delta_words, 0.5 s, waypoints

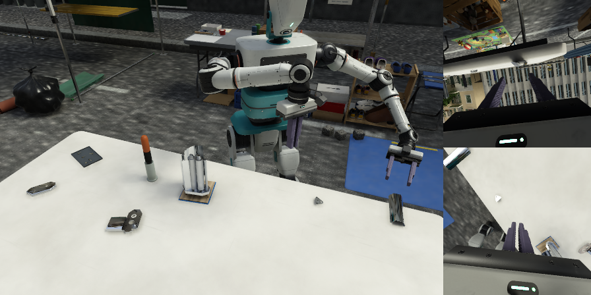R 230 591 853, 1 100 -1, -88 0 -47, 8. L 703 831 931, -50 22 -84, 86 -1 -52, 68. Base. Camera 887, -1 58 82, 100 2 0

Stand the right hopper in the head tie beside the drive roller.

R right 0 open 1 L left 4 down 31 near 8 tipnear 4 ccw 8 tipright 4 B500500500
